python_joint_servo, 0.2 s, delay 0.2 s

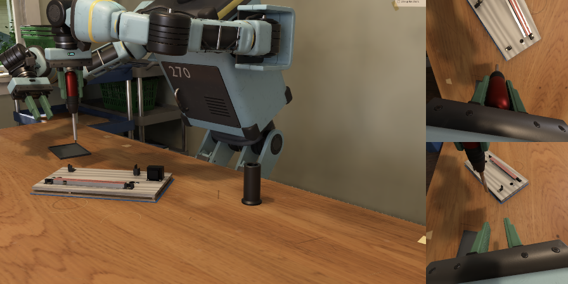R joints 78 45 -41 97 -84 82 -58, 528 -183 142, 1 67 -74, 99 9 9, 29. L joints 121 2 -82 78 -89 99 -27, 502 -55 216, 0 0 -100, 97 -24 0, 32. Torso joints 385. Base. Camera 1118 1070 409, -69 -67 -26, -69 72 0
right.servo_j([1.353, 0.780, -0.711, 1.696, -1.459, 1.438, -1.015])
right.gripper.move(0.029)
left.servo_j([2.119, 0.033, -1.427, 1.360, -1.553, 1.722, -0.480])
left.gripper.move(0.032)
torso.move(0.385)
base.move(0.000, 0.000, 0.000)

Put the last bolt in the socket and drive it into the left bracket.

right.servo_j([1.554, 0.907, -0.783, 1.888, -1.535, 1.746, -0.927])
left.servo_j([2.076, 0.119, -1.453, 1.320, -1.594, 1.685, -1.045])
left.gripper.move(0.023)
